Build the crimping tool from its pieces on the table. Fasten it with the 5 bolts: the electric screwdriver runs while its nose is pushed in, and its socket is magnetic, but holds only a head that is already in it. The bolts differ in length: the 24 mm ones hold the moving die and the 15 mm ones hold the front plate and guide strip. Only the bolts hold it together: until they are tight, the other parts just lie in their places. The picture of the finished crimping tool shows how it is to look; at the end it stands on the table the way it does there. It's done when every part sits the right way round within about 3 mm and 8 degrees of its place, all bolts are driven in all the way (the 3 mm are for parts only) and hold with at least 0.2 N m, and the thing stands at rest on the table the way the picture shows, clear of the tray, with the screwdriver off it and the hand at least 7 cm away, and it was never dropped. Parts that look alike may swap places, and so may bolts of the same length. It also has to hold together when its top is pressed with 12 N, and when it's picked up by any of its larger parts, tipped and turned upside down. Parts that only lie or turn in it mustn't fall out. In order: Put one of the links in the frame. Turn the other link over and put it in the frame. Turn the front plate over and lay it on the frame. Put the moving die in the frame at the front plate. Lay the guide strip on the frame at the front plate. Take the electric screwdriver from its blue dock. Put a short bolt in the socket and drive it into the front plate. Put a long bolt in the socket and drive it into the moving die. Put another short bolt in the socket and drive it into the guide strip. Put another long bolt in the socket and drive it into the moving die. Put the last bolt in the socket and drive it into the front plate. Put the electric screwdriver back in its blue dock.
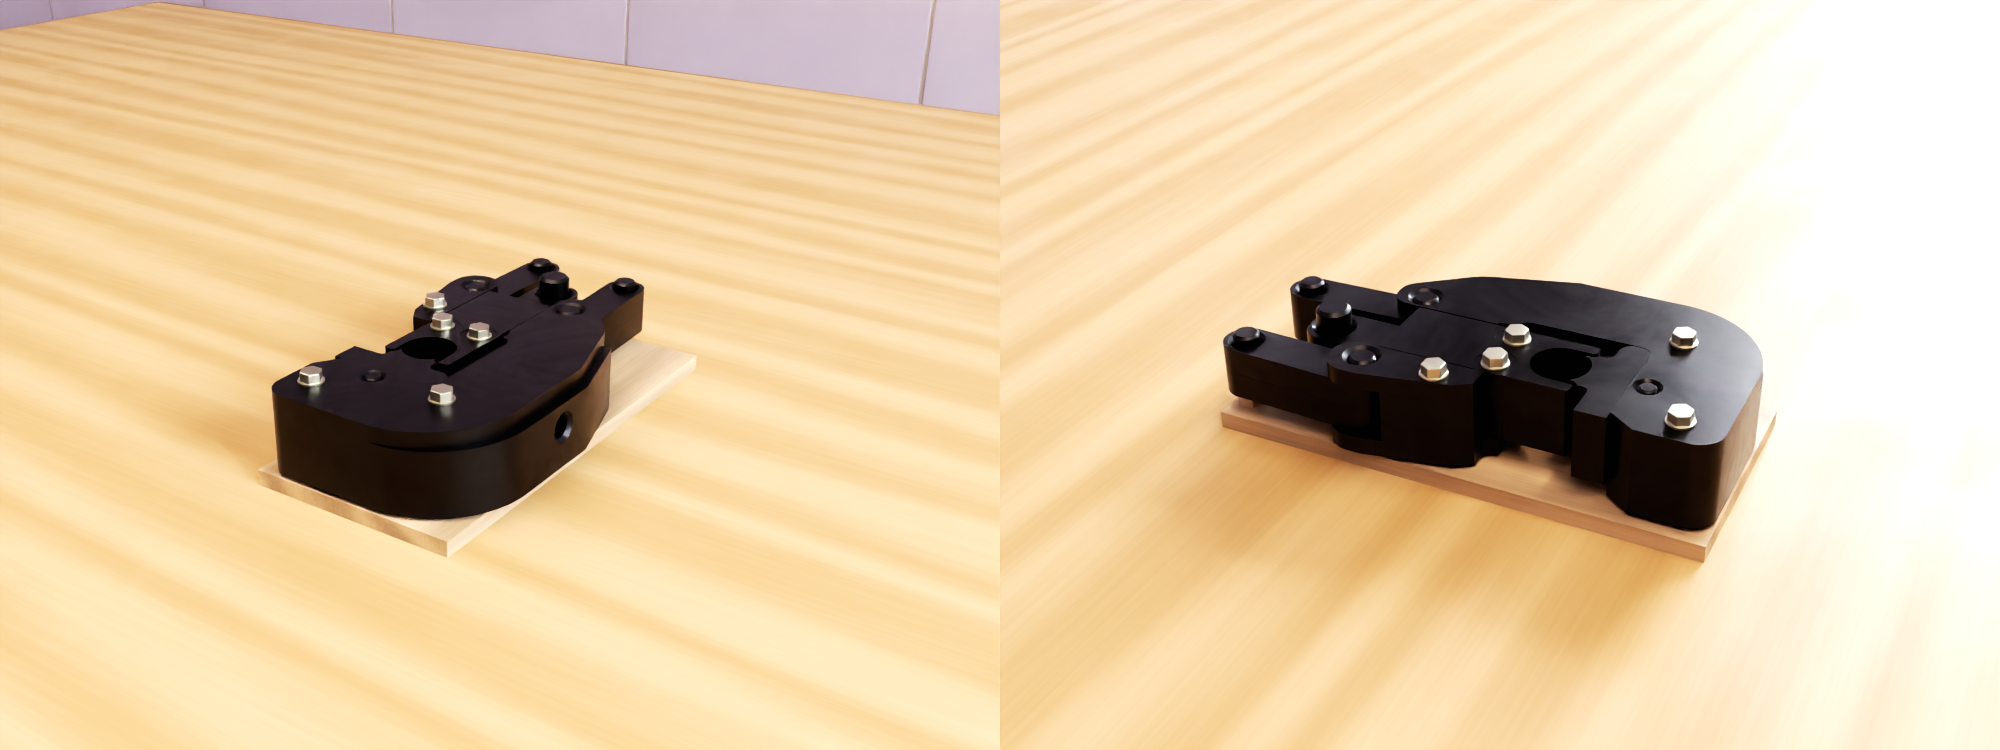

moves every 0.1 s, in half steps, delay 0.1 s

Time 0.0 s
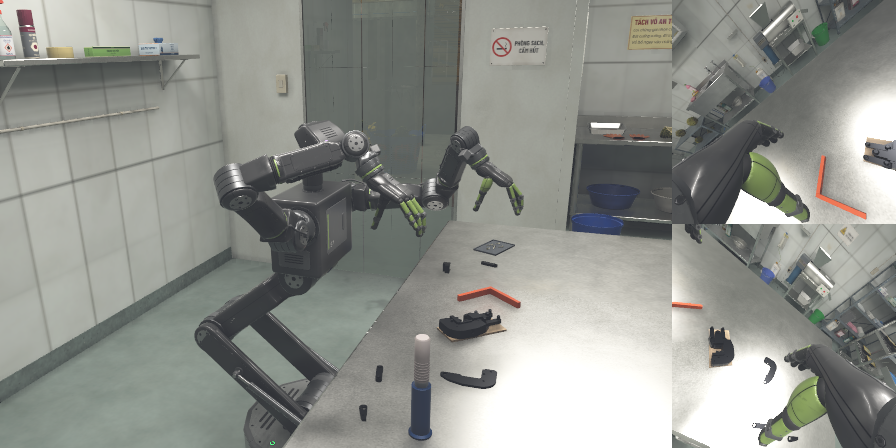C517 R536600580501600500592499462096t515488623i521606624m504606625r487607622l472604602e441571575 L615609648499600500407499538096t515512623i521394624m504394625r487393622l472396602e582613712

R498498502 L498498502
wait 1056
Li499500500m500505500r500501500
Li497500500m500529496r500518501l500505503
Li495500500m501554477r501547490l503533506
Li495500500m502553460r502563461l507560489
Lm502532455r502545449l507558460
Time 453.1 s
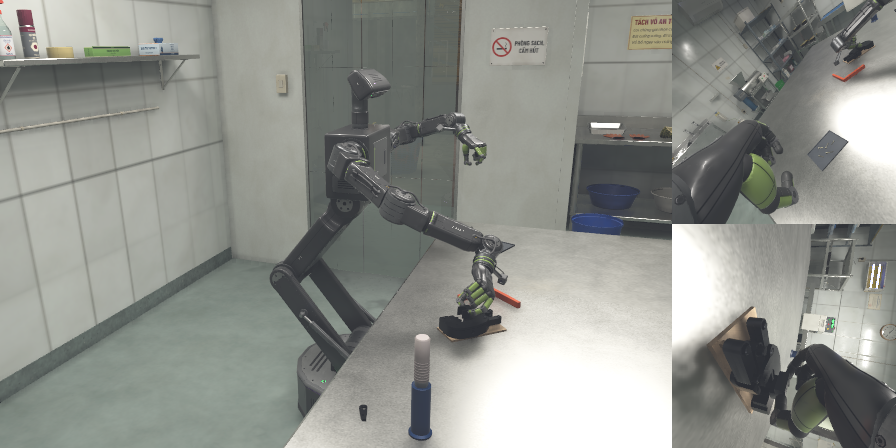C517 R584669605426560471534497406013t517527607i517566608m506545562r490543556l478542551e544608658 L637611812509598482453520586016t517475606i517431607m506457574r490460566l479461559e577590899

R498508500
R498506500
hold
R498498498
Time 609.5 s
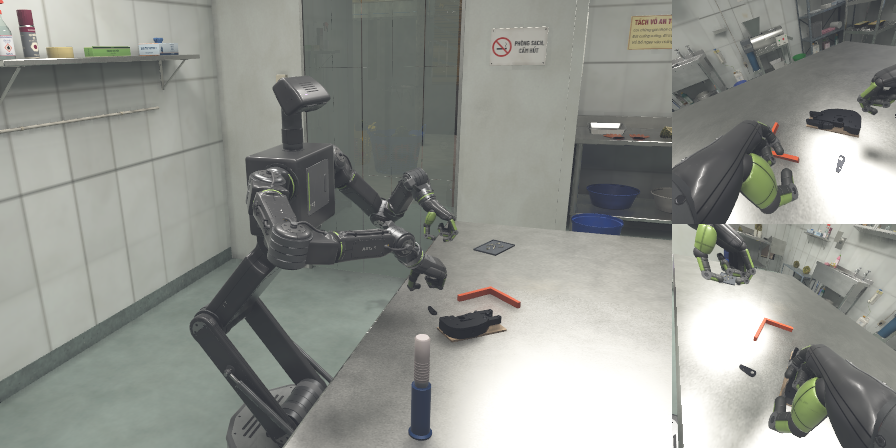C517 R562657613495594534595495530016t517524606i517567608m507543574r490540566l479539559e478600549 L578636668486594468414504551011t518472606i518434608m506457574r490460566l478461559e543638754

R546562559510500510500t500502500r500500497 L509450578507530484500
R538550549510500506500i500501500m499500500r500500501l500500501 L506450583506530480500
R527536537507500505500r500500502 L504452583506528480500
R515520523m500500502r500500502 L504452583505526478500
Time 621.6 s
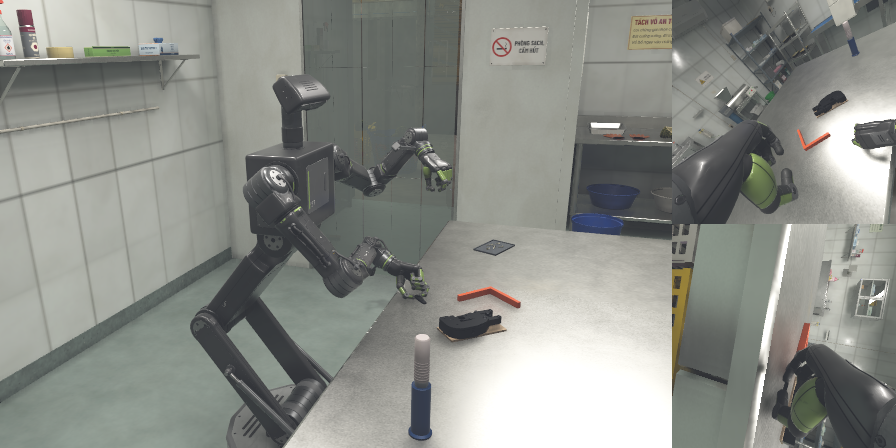C517 R561682655525561425595499531005t518533606i519561607m507545563r490543556l478542551e502645611 L582612710509598481453521586011t518472606i518434608m506457574r490460566l478461559e532619784

Rt500503499i500497499
Rt500499500i500501500
Rt500497500i500503500
Rt500495500i500505500
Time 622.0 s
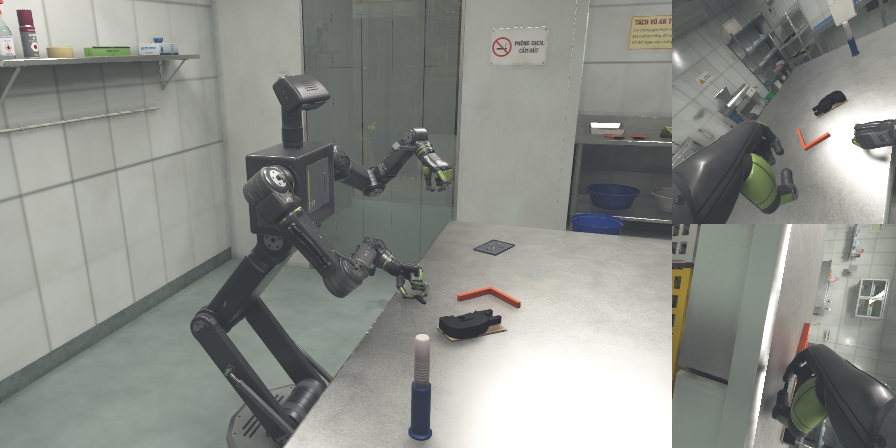C517 R561683655525561424595499531006t517532606i518561607m507545563r490543556l478542551e502645611 L582612710509598481453521586011t518472606i518434608m506457574r490460566l478461559e532619784

Rt500490501i499511500m500499504r500498502l500499501
Rt500489502i499512500m500500506r500498506l501498505
Rt499490502i498511500m500500506r500499505l500498504
Rt500493500i499503500m500500506r500499503l501498504
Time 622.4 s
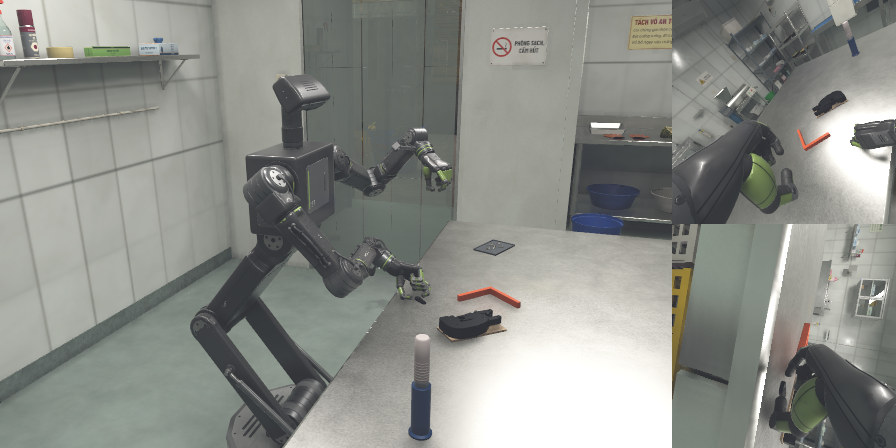C517 R561683655525561425595499531022t516522607i517574607m507544568r490541560l479540554e502645611 L582612710509598481453521586011t518472606i518434608m506457574r490460566l478461559e532619784

Ri499498500m500499505r500500505l500499505
Ri500497500m500499504
R497494507t501500500r500500504e496506509
R493486516t501501500e488514521
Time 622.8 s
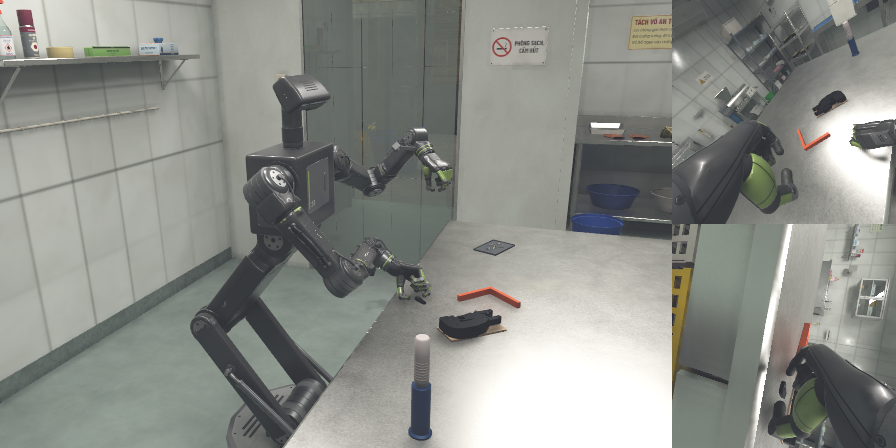C517 R561682655525561425595499531025t517518606i517572607m507543574r490540565l479539559e502645612 L582612710509598481453521586011t518472606i518434608m506457574r490460566l478461559e532619784

R491480523t500503500e484518528
R487476525t500504500e483516533
R490480521
hold
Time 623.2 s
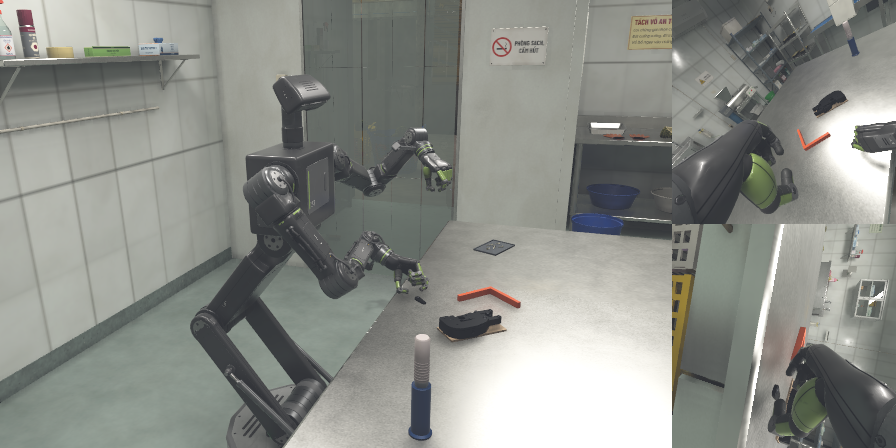C517 R559678660525561425595499531021t517522606i517572607m507543574r490540566l479539559e499648617 L582612710509598481453521586011t518472606i518434608m506457574r490460566l478461559e532619784

hold
hold
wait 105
R498490498t500504500i500495500
R500474498502500500500
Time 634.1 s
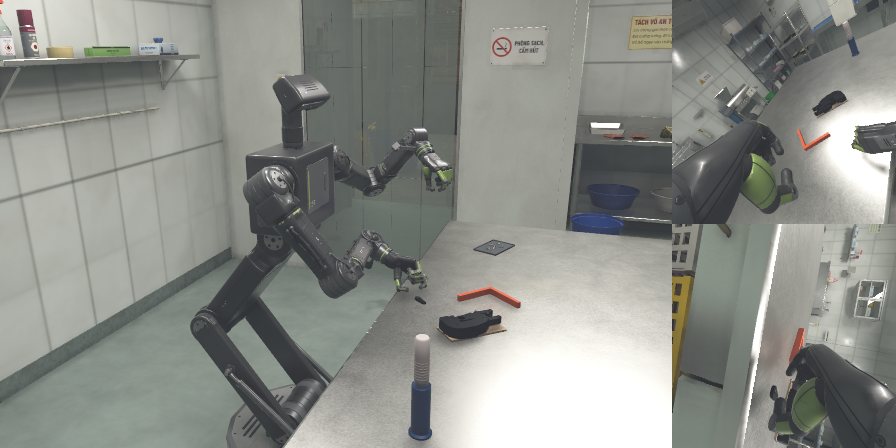C517 R559678660525560424595499531019t517523606i517571607m507543574r490540566l479539559e499648617 L582612710509598481453521586011t518472606i518434608m506457574r490460566l478461559e532619784

R501460496507500503500
R502456491516498507500t500499500i500500501
R503460487525496509500t500500499i500498499
R503472485529496510500t501503499i501495499m500500497r500500497l500500498e501496467
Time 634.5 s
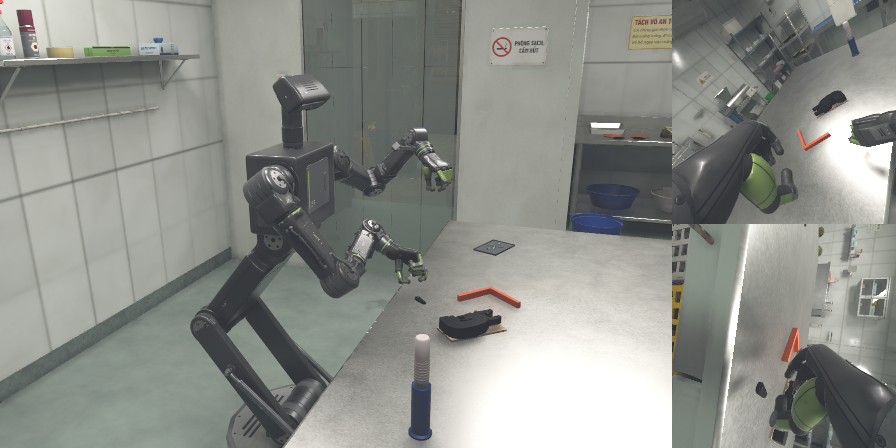C517 R560671659524567430595500532015t517525606i517568608m507543574r490540566l479539559e500647615 L582612710509598481453521586011t518472606i518434608m506457574r490460566l478461559e532619784

R503484485531496511500t500506498i501493497l501500497e500494463
R503490485531498511500t501506498m500500497r500500497e498494462
R503492485531498511500t500499501i499504501m500500502r500500502l500500502
R504492483533496511500r500500502l500500502
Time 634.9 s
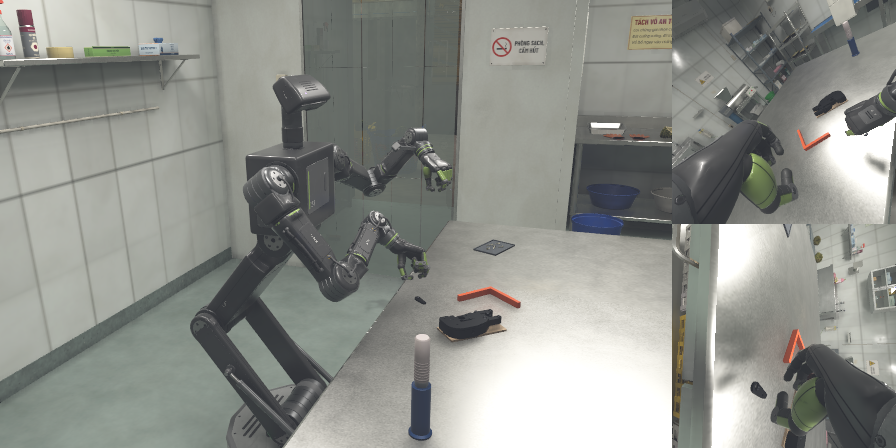C517 R561668657518585451594500535007t518531604i518562605m507543571r490540563l479539557e499646605 L582612710509598481453521586011t518472606i518434608m506457574r490460566l478461559e532619784

R502494483533496511500
R503494485531496511500m500500502r500500502l500500501
R505494485531496511500
R504494483531496511500r500500501
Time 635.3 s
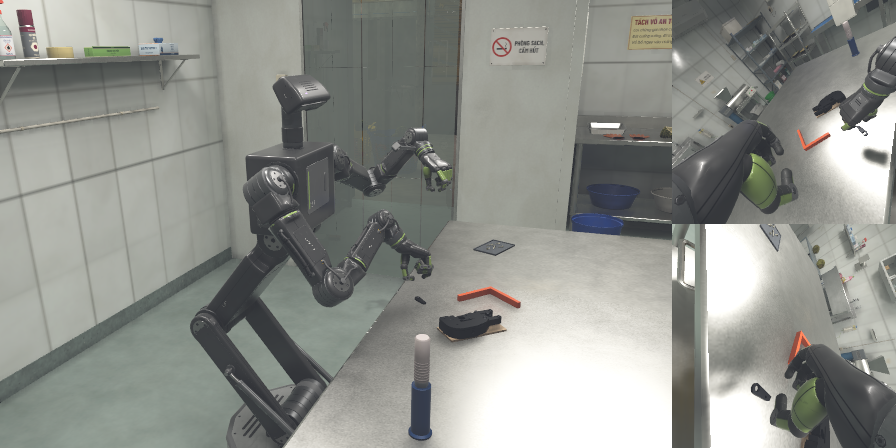C517 R562668655511596473593500538013t517527606i517567607m507543574r490540566l479539559e494647599 L582612710509598481453521586011t518472606i518434608m506457574r490460566l478461559e532619784

R504494483531496511500
R503496485531496511500
R503496487526498508500
R502496489520498506500
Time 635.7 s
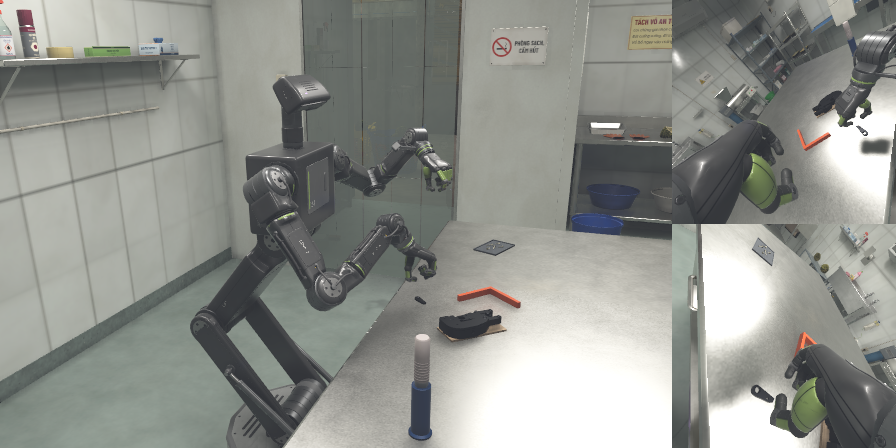C517 R563667653504600495592499540013t517527606i517567607m507543574r490540566l479539559e490648594 L582612710509598481453521586011t518472606i518434608m506457574r490460566l478461559e532619784

R500496492511500504500
R499496496504500501500
hold
hold
hold
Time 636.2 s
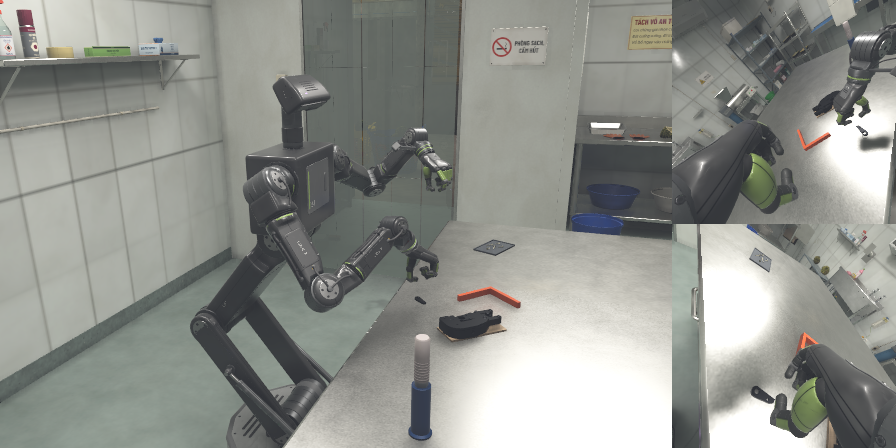C517 R563667652502600500591498541013t517527606i517567607m507543574r490540566l479539559e490648593 L582612710509598481453521586011t518472606i518434608m506457574r490460566l478461559e532619784

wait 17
R498502498
R496516499
R495534497500500502500
R495550497
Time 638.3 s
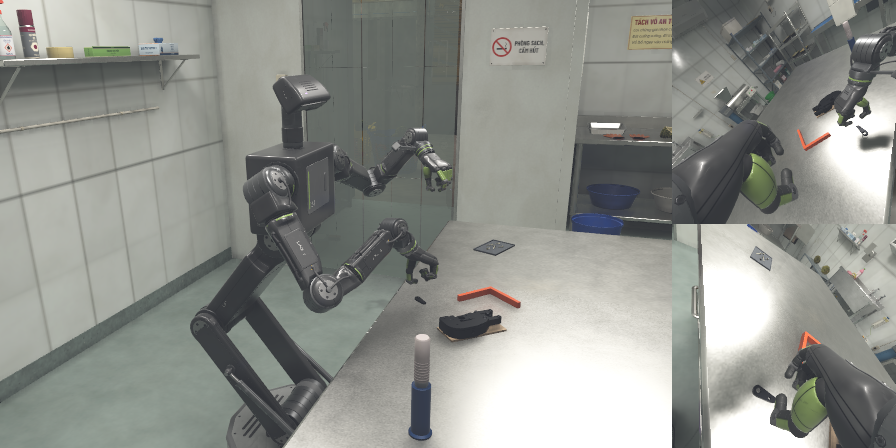C517 R563670652502600500591499541013t517527606i517567607m507543574r490540566l479539559e489648593 L582612710509598481453521586011t518472606i518434608m506457574r490460566l478461559e532619784

R495556497
R496550499
R498536498
R498526498
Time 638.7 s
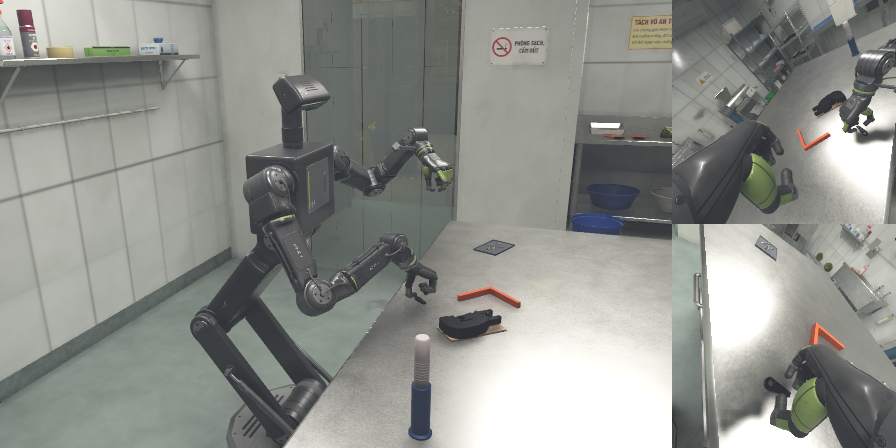C517 R562681652501600500591499541013t517527606i517567607m507543574r490540566l479539559e484651593 L582612710509598481453521586011t518472606i518434608m506457574r490460566l478461559e532619784

R498518498
R498510498
R498502498
hold
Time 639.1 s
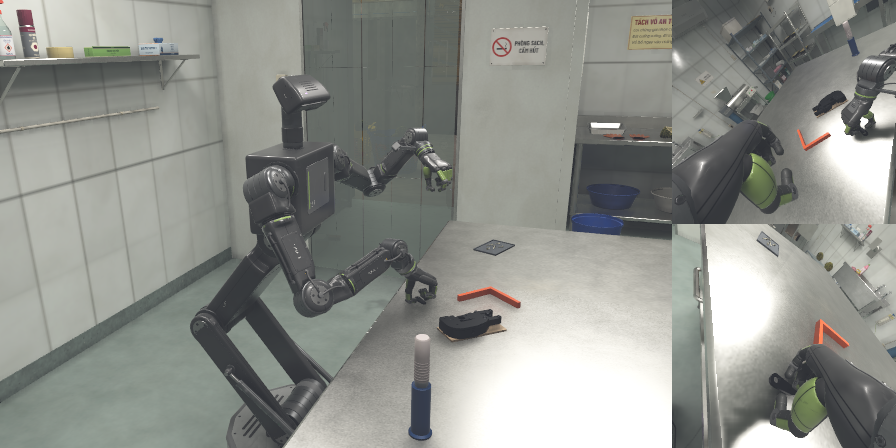C517 R562685651501600500591499541013t517527606i517567607m507543574r490540566l479539559e483652594 L582612710509598481453521586011t518472606i518434608m506457574r490460566l478461559e532619784

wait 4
R498500498
R498502498
R498504498
Ri500500501
hold
Rt500505500i500496501
hold
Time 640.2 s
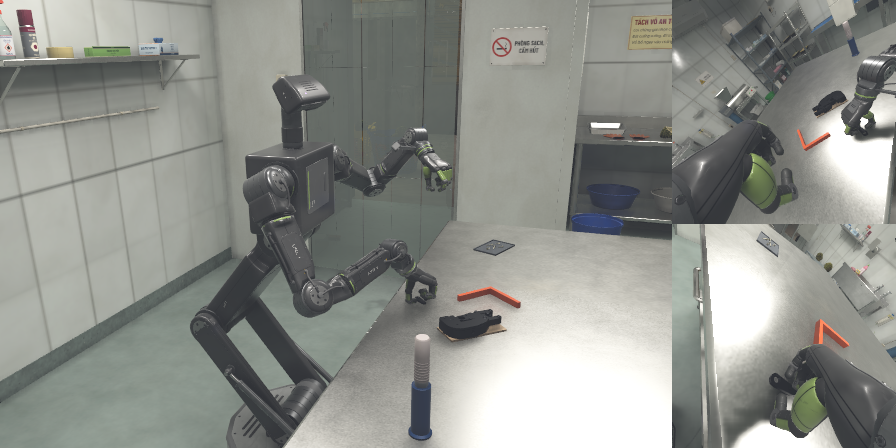C517 R562685651501600500591499541012t517528606i517567607m507543574r490540566l479539559e482652594 L582612710509598481453521586011t518472606i518434608m506457574r490460566l478461559e532619784

Ri500496501
Ri500495500
hold
Rt500498500i500495500
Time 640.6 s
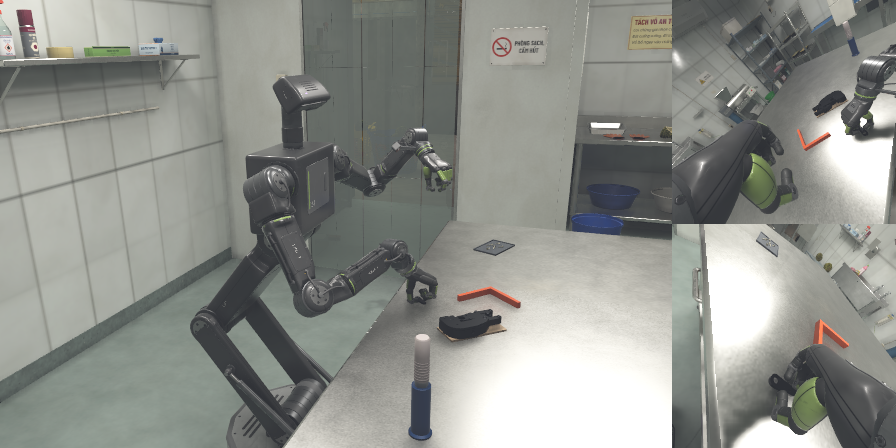C517 R562685651501600500591499541005t517532606i518562607m507543574r490540566l479539559e482652594 L582612710509598481453521586011t518472606i518434608m506457574r490460566l478461559e532619784

Rt500496500
Ri500496501
Ri500496500
Ri500495500
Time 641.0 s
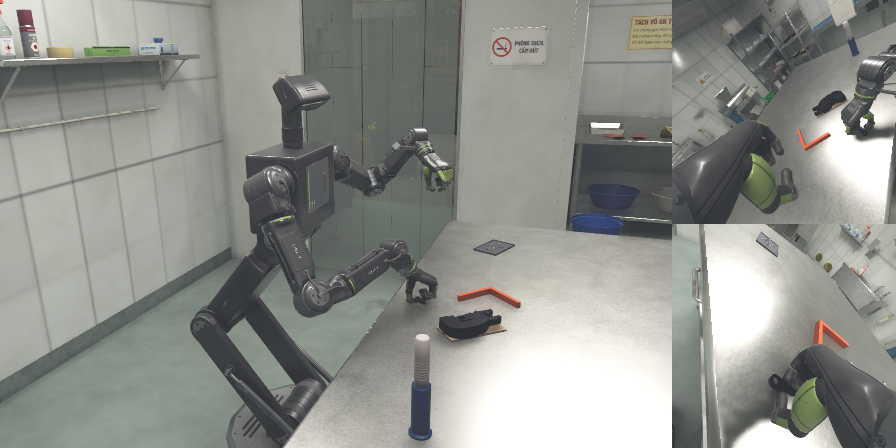C517 R563685651502600500591498541008t517529606i518560608m507543574r490540566l479539559e482652594 L582612710509598481453521586011t518472606i518434608m506457574r490460566l478461559e532619784

hold
Ri500495500
hold
Ri500495500
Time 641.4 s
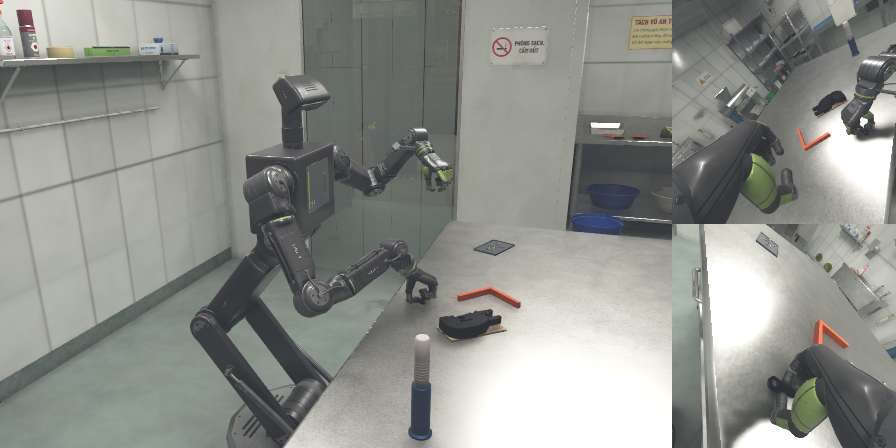C517 R563685651502600500591498541006t517528606i519556608m507543574r490540566l479539559e482652594 L582612710509598481453521586011t518472606i518434608m506457574r490460566l478461559e532619784

Rt500502499i500499499m500501499
Rt501506498i501496497m500500497r500500497l500500498
Rt501509497i501494496
Rm500500497r500500497l501500497e489510517
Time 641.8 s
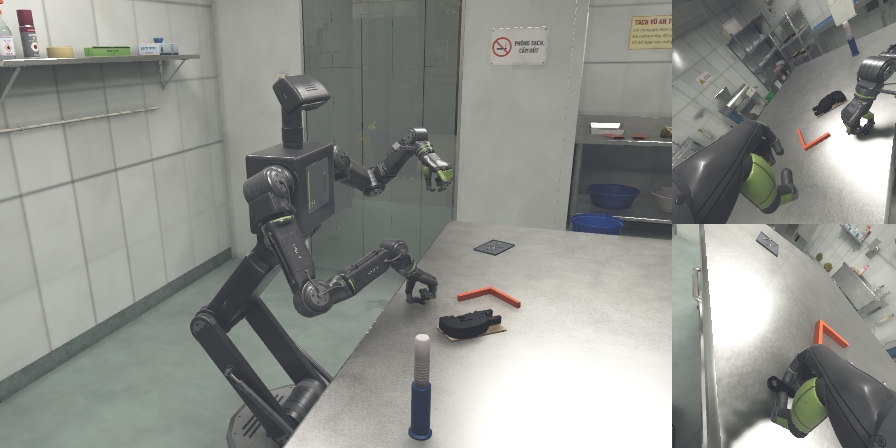C517 R562685651501600500591499541004t518531606i519556607m507543573r490540565l479539559e482652594 L582612710509598481453521586011t518472606i518434608m506457574r490460566l478461559e532619784

R498502498t500505498m500500497r500500497l501501497
R498496500t500504497m500500497r500500497
R498488500500500500500m500500497r500500497l500500498
R500476500i502491495m500500497r500500497l500500498
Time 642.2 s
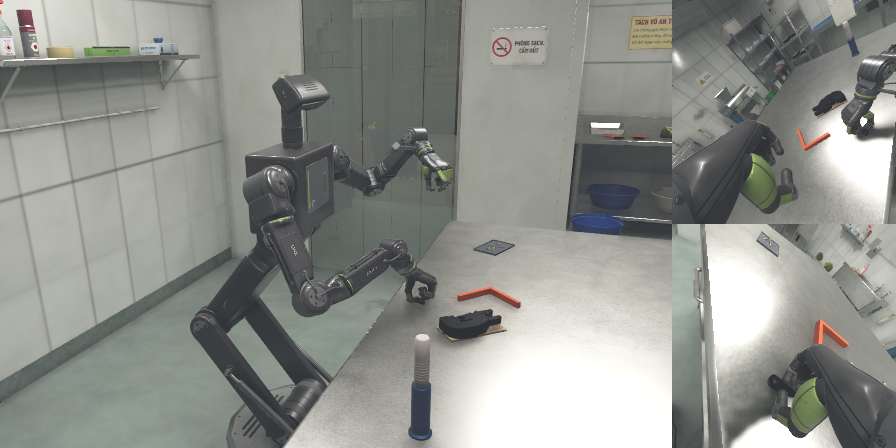C517 R562684652501600500591499541003t518533606i518558608m507543569r490540561l479540555e482653596 L582612710509598481453521586011t518472606i518434608m506457574r490460566l478461559e532619784

R500466498m500500497l500500498
R500464498m500500497r500501497l500501498
R500470498m500500497l500501498
R498482500
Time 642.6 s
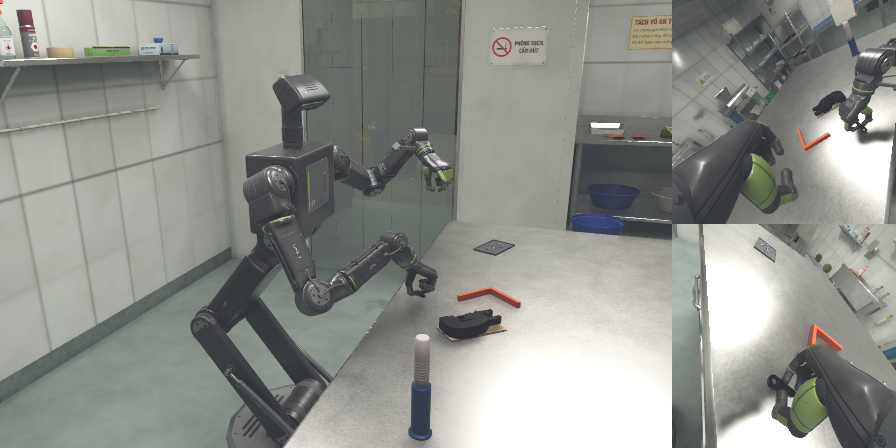C517 R562677651501600500591499541003t518533606i519558608m507544565r490541558l479540552e484652595 L582612710509598481453521586011t518472606i518434608m506457574r490460566l478461559e532619784

R498492500m500501498r500501499l500501499
hold
Rm500501499r499501499l500501499
Rr499501499
hold
Rr500501499
hold
Rr500501500
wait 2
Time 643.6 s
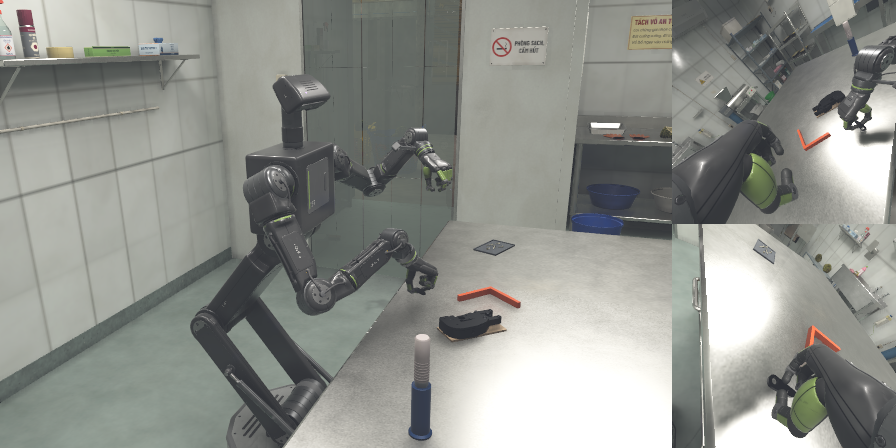C517 R562677651501600500591499541003t518533606i519558608m507545563r490543556l478542551e484652595 L582612710509598481453521586011t518472606i518434608m506457574r490460566l478461559e532619784

Rt499503497
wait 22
R498488498
R497476497
R500466492500506500500
R505462487498514500500
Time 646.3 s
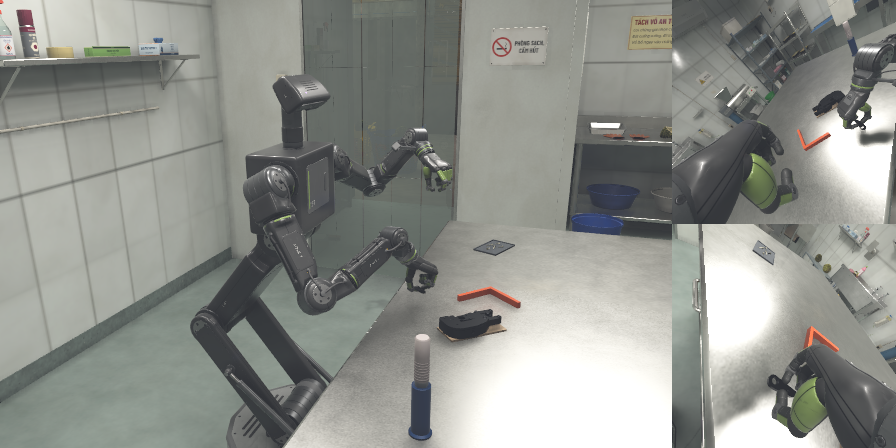C517 R562674651501600500592499540003t518533606i519558608m507545563r490543556l478542551e485651595 L582612710509598481453521586011t518472606i518434608m506457574r490460566l478461559e532619784

R512470479496524501500
R517484474496530501500t498503497
R520494471496534501500
R522496470496536501500
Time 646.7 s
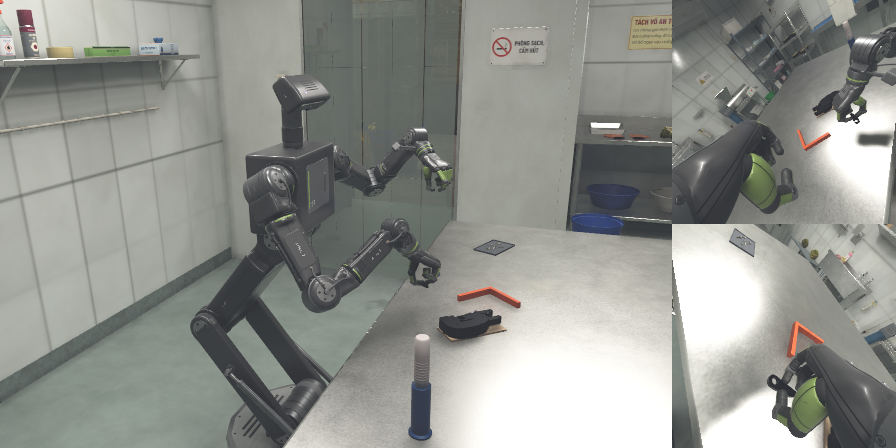C517 R566669646500600498597500522003t518533606i519558608m507545563r490543556l478542551e488650597 L582612710509598481453521586011t518472606i518434608m506457574r490460566l478461559e532619784

R522494470494538501500
R522494469494538501500
R524494468494536501500i502490494
R524494468494536501500
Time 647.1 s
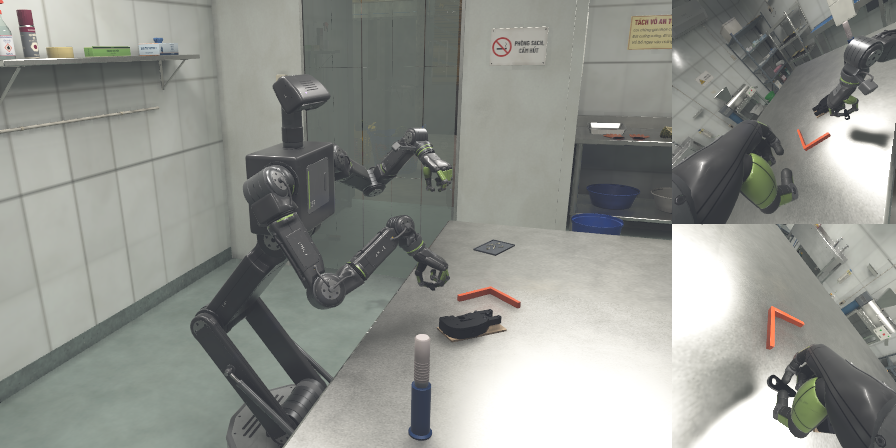C517 R571668639498600495600502494003t517533606i519558608m507545563r490543556l478542551e492649602 L582612710509598481453521586011t518472606i518434608m506457574r490460566l478461559e532619784

R522494469496536499500t500503497
R519496467496538499500i500491494
R521496467494538501500
R521496467494536501500
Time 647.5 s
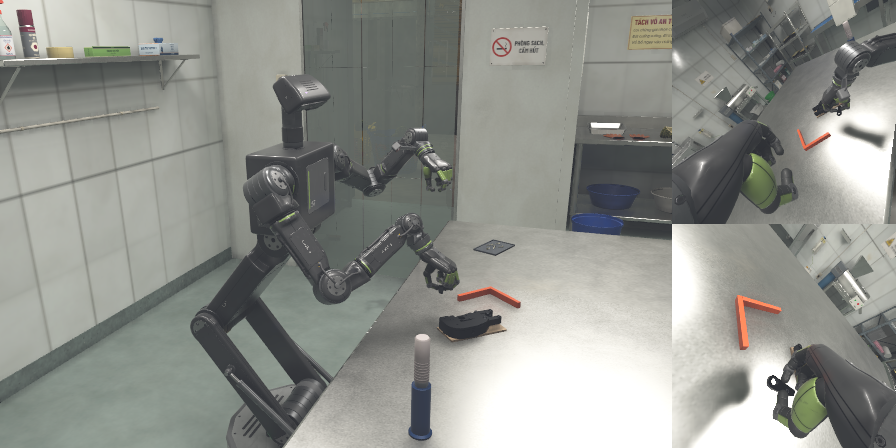C517 R576668632496600492594502467003t517532606i519557608m507545563r490543556l478542551e497648606 L582612710509598481453521586011t518472606i518434608m506457574r490460566l478461559e532619784

R521494467494536501500
R522494469494536501500e530480514
R522494469494536501500e535472502
R522496469496536499500e539464491
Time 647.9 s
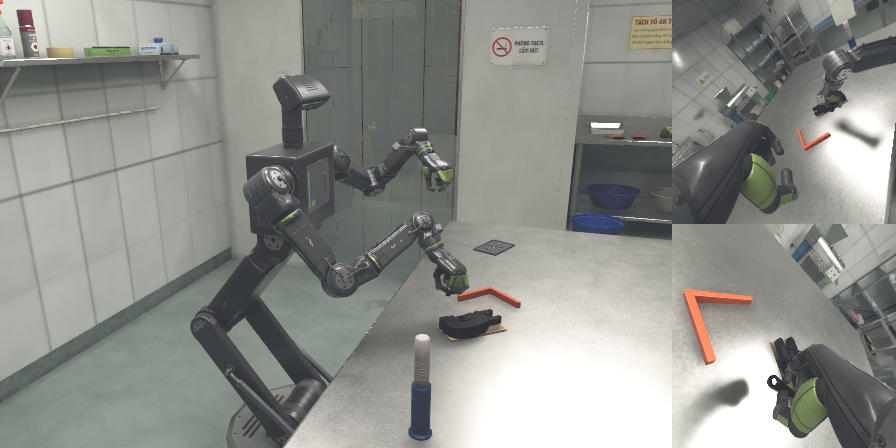C517 R580667626492599490584501445003t517532607i518557608m507545563r490543556l478542551e501645608 L582612710509598481453521586011t518472606i518434608m506457574r490460566l478461559e532619784

R522496469496536499500e539460491
R521494467496538501500i502491495e538460498
R524494468496536501500e540458505
R524494470494536501500e539456508
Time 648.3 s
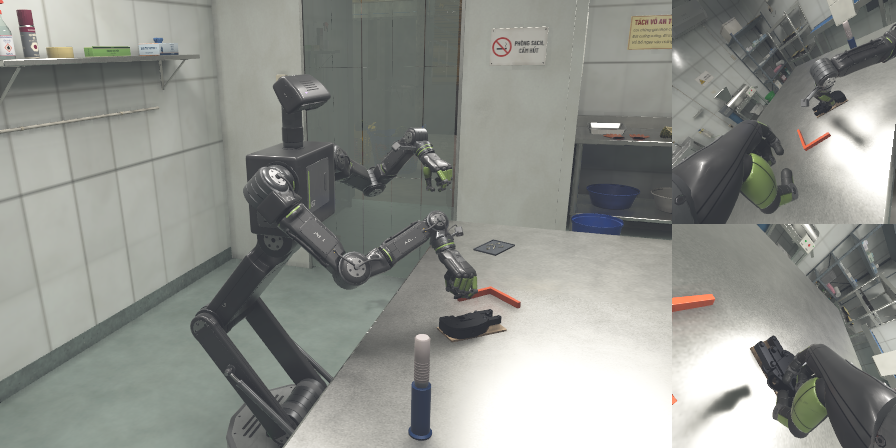C517 R586667618489599490563499422003t517532607i519557608m507545563r490543556l478542551e511635607 L582612710509598481453521586011t518472606i518434608m506457574r490460566l478461559e532619784

R519500473496532501500e535458509
R515512474496528501500e526466508
R508522482498518500500e517476504
R504526489500508500500e508486500
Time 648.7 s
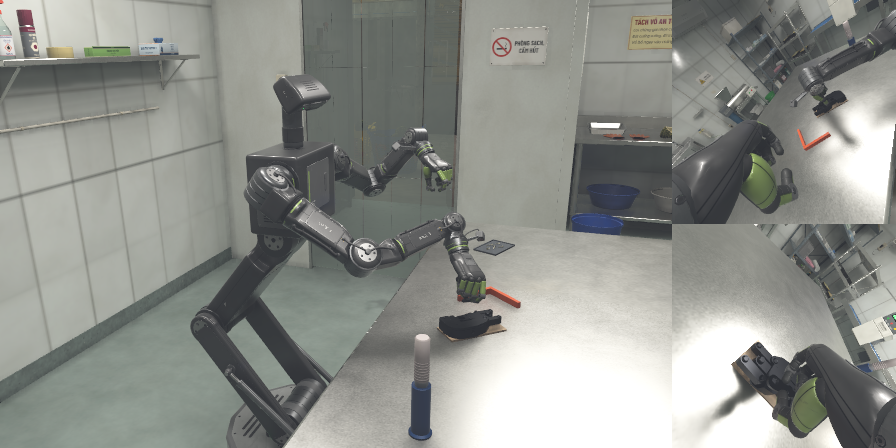C517 R590668613485598489544497410003t517532607i519557608m507545563r490543556l478542551e517628608 L582612710509598481453521586011t518472606i518434608m506457574r490460566l478461559e532619784

R501518494500502498500
hold
hold
hold
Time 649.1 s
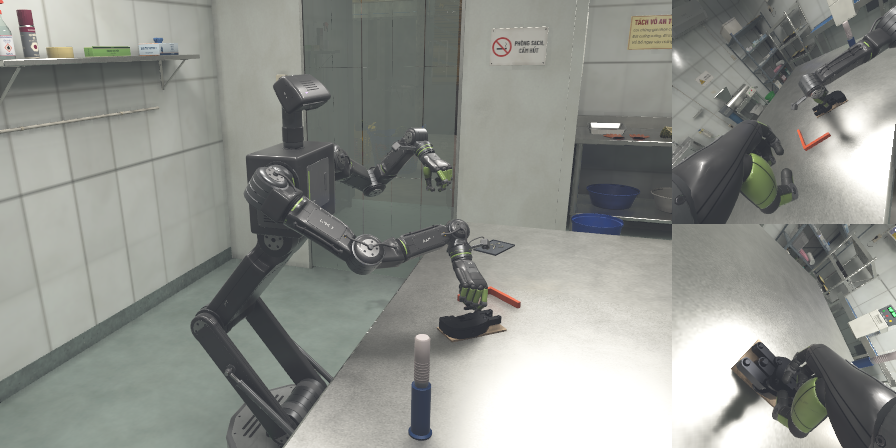C517 R591672612485598490542497409003t517532607i519557608m507545563r490543556l478542551e517627608 L582612710509598481453521586011t518472606i518434608m506457574r490460566l478461559e532619784

hold
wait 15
Rt500504497
hold
hold
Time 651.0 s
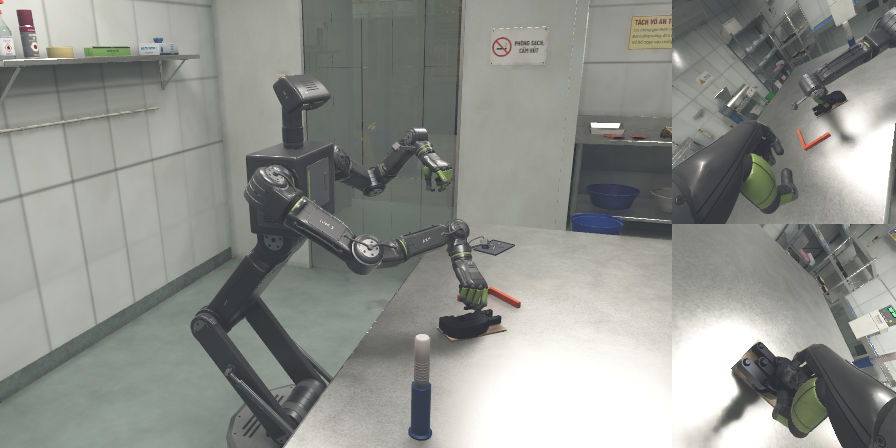C517 R591672612485598490542497409003t517532607i519557608m507545563r490543556l478542551e517627608 L582612710509598481453521586011t518472606i518434608m506457574r490460566l478461559e532619784

hold
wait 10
Rt501504496
hold
hold
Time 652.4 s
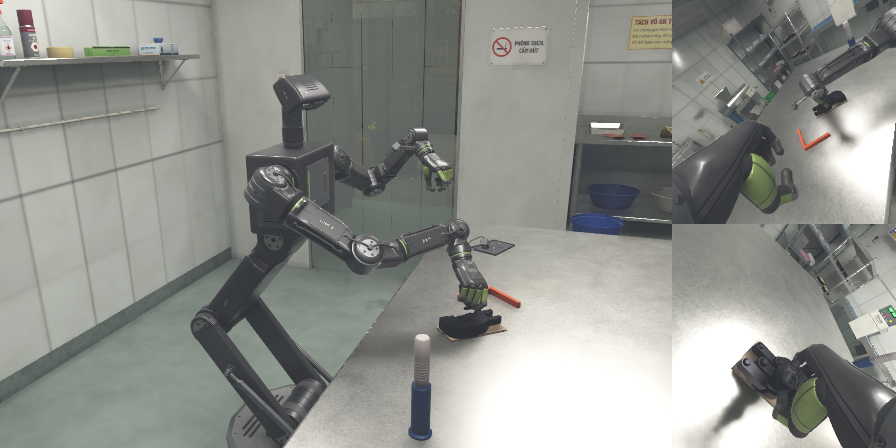C517 R591672612485598490542497409003t517533607i519557608m507545563r490543556l478542551e517627608 L582612710509598481453521586011t518472606i518434608m506457574r490460566l478461559e532619784

hold
hold
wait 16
Ri501492496
hold
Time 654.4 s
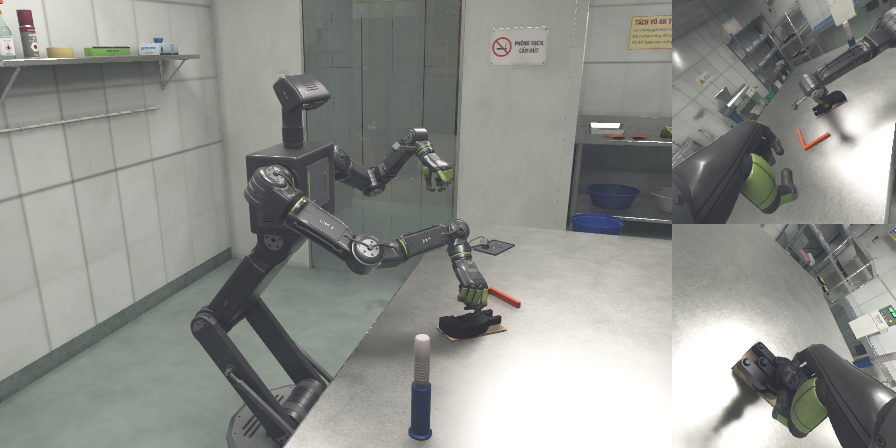C517 R591672612485598490542497409003t518533607i519557608m507545563r490543556l478542551e517627608 L582612710509598481453521586011t518472606i518434608m506457574r490460566l478461559e532619784

Ri501491495
hold
hold
hold
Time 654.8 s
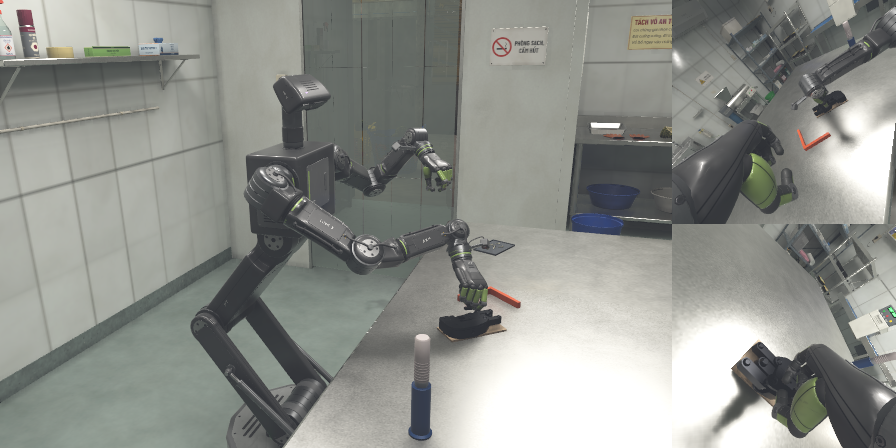C517 R591672612485598490542497409003t518533607i518557608m507545563r490543556l478542551e517627608 L582612710509598481453521586011t518472606i518434608m506457574r490460566l478461559e532619784

hold
Rt499504496
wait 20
Rt498503496
hold
hold
hold
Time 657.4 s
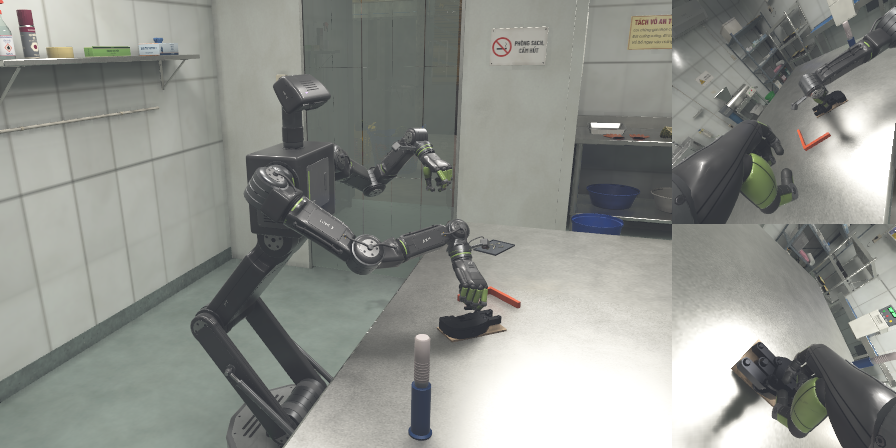C517 R591672612485598490542497409003t518533606i518557608m507545563r490543556l478542551e517627608 L582612710509598481453521586011t518472606i518434608m506457574r490460566l478461559e532619784

hold
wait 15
Rt498503497
hold
hold
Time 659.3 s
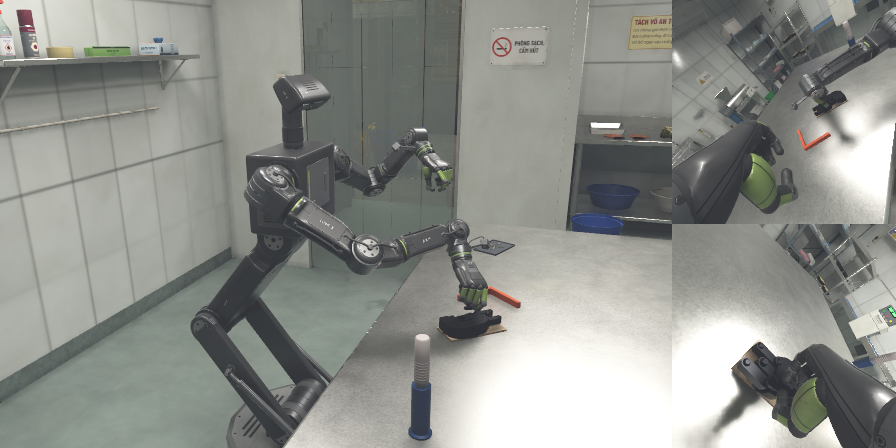C517 R591672612485598490542497409003t518533606i518557608m507545563r490543556l478542551e517627608 L582612710509598481453521586011t518472606i518434608m506457574r490460566l478461559e532619784

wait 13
Ri502490494
hold
hold
Ri502491495
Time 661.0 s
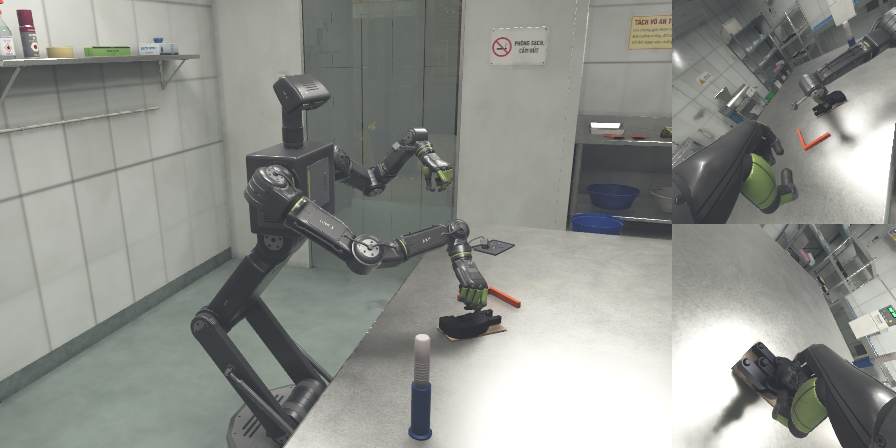C517 R591672612485598490542497409003t517532606i518557608m507545563r490543556l478542551e517627608 L582612710509598481453521586011t518472606i518434608m506457574r490460566l478461559e532619784

hold
hold
hold
hold
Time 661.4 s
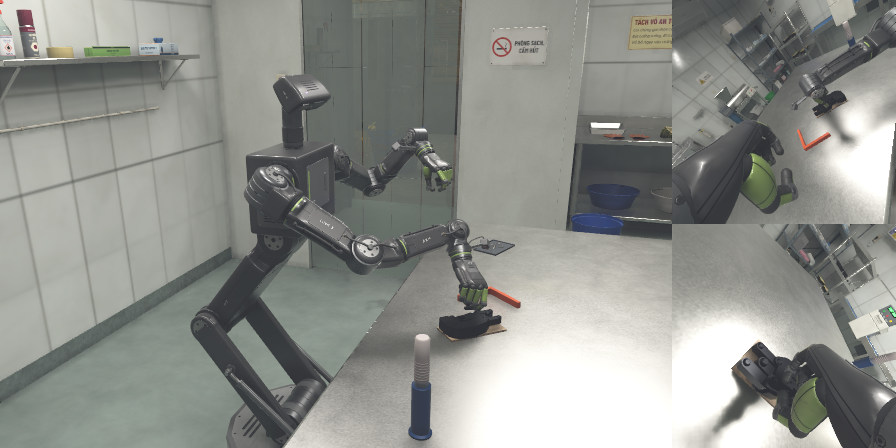C517 R591672612485598490542497409003t517533606i519557608m507545563r490543556l478542551e517627608 L582612710509598481453521586011t518472606i518434608m506457574r490460566l478461559e532619784

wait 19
R496498501500502500500
R496500501498502502500e509490504
R498502500497504503500
R498502500497504503500e512486506
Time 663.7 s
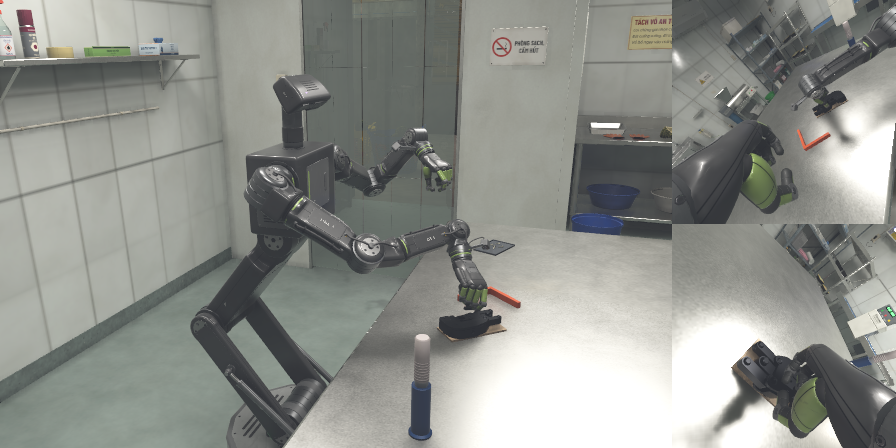C517 R591672612484598489540496409003t517533606i519557608m507545563r490543556l478542551e518626609 L582612710509598481453521586011t518472606i518434608m506457574r490460566l478461559e532619784

R498502500497502503500
hold
Rt500503497
hold
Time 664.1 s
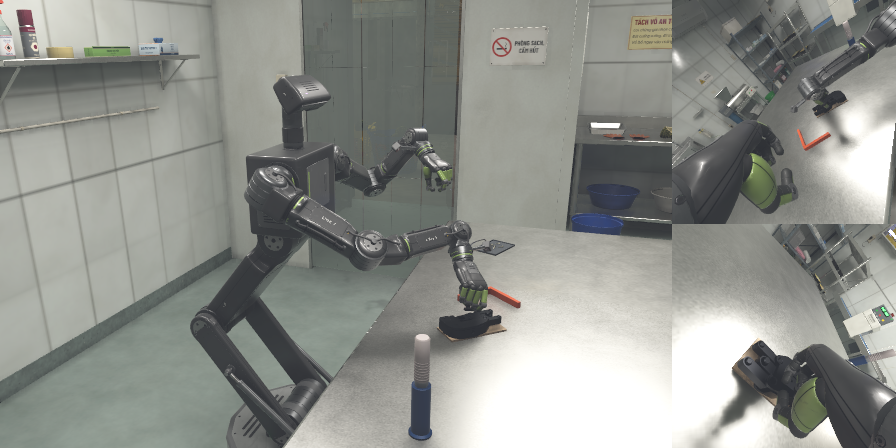C517 R591673612483598487540495408003t517533606i519557608m507545563r490543556l478542551e519625609 L582612710509598481453521586011t518472606i518434608m506457574r490460566l478461559e532619784

Ri501491494
hold
Ri502491495
hold
